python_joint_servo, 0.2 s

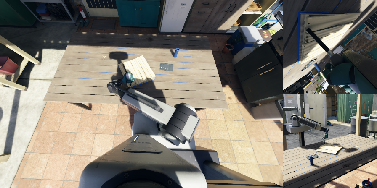R joints -57 66 64 -72 -94 12, 452 237 143, 17 -98 -5, 92 17 -35, 0, tips 35 65 102, 18 32 74, 5 29 74, -8 26 69, -20 27 69. Torso joints 690. Base. Camera 9 174 884, 36 1 -93, 3 -100 0
arm.servo_j([-0.988, 1.145, 0.064, -1.264, -1.645, 0.201])
arm.gripper.move(0.000)
arm.move_thumb(0.035, 0.065, 0.102)
arm.move_index(0.018, 0.032, 0.074)
arm.move_middle(0.005, 0.029, 0.074)
arm.move_ring(-0.008, 0.026, 0.069)
arm.move_little(-0.020, 0.027, 0.069)
torso.move(0.690)
base.move(0.000, 0.000, 0.000)

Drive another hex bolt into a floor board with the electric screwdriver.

arm.servo_j([-0.988, 1.146, 0.064, -1.264, -1.643, 0.205])
arm.move_thumb(0.033, 0.067, 0.101)
arm.move_index(0.019, 0.031, 0.073)
arm.move_middle(0.005, 0.029, 0.073)
arm.move_ring(-0.009, 0.029, 0.052)
arm.move_little(-0.017, 0.028, 0.047)
